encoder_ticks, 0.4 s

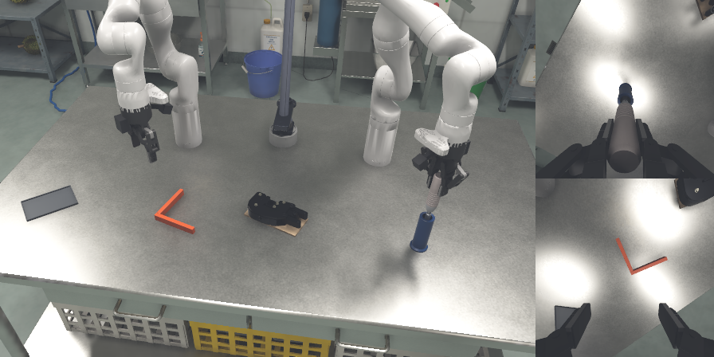R joints -26 17 -34 105 11 61 126, 431 -323 231, 0 0 -100, 67 75 0, 85. L joints 29 26 62 103 -24 66 94, 448 436 226, -1 2 -100, -80 -60 0, 30. Camera 1390 157 978, -76 -12 -64, -15 99 0
1754,2238,1658,3246,2171,2745,3477,85,2380,2344,2758,3217,1778,2800,3112,30

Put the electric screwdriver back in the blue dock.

1754,2239,1658,3246,2171,2745,3477,85,2365,2368,2737,3256,1750,2743,3134,20
